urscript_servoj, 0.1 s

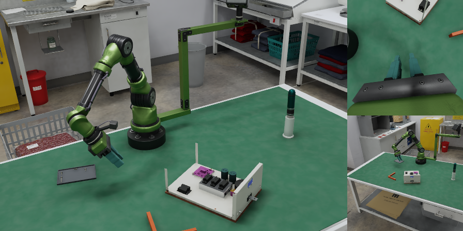R joints 46 25 -13 109 6 88 6, 254 -219 113, 17 53 -83, 96 -30 1, 24. Camera 1417 -569 905, -79 40 -46, 47 88 -4
servoj([0.7971, 0.4339, -0.2341, 1.9005, 0.0988, 1.5337, 0.1077])
rq_move(189)

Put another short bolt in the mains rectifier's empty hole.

servoj([0.8655, 0.4432, -0.2681, 1.9194, 0.1631, 1.5535, 0.1028])
